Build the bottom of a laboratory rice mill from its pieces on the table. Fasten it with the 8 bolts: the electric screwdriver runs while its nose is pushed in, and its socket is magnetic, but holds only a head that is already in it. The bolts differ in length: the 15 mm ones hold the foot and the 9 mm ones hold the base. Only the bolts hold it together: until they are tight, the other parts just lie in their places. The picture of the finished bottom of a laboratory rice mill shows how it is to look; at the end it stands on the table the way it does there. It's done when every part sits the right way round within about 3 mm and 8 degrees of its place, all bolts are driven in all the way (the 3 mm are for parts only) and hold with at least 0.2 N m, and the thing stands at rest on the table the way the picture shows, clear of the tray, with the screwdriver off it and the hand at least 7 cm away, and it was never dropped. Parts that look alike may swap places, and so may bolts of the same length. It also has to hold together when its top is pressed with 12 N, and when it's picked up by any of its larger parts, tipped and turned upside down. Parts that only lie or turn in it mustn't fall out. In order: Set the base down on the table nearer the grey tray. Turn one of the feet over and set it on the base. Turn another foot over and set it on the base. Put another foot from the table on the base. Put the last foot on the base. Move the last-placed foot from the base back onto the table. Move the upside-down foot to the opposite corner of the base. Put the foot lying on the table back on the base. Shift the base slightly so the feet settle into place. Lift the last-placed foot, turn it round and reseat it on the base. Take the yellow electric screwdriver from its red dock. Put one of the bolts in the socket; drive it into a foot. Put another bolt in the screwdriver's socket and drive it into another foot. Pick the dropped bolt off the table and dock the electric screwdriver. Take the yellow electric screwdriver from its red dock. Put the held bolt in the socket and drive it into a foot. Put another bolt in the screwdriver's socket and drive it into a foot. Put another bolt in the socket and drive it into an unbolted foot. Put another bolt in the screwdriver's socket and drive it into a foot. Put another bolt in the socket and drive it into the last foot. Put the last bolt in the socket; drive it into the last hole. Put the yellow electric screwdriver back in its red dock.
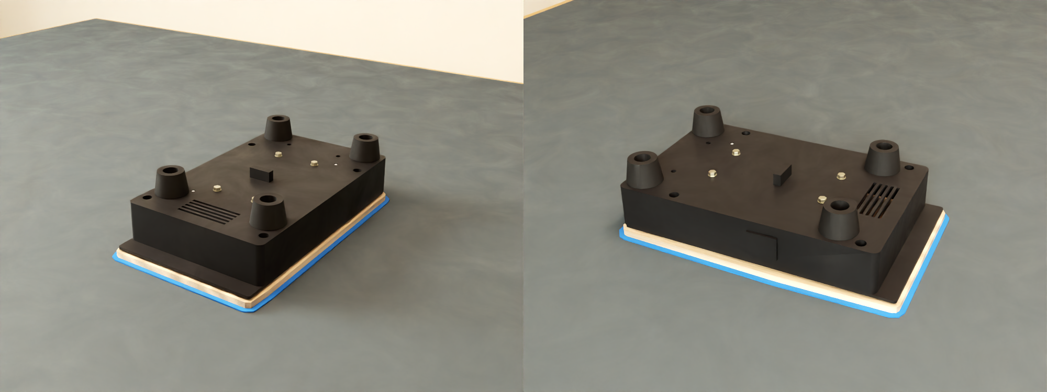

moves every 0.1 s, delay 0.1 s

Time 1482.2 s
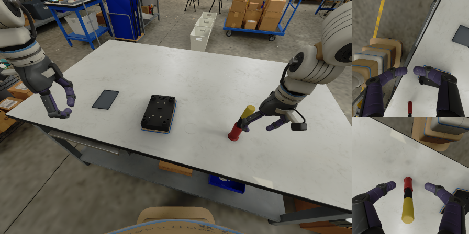C550 R567595319496600502400497492060t500461638i500538638e609507285 L426570320500600500480501598011t500514630i500486631e391490278 E500550

hold
hold
hold
hold
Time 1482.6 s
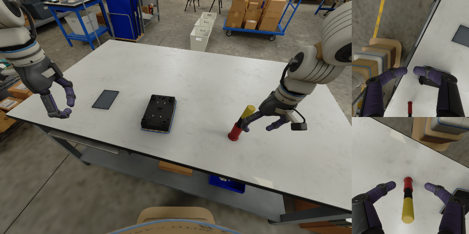C550 R567595319496600502400497492060t500461638i500538638e609507285 L426570320500600500480501598011t500514630i500486631e391490278 E500550

done
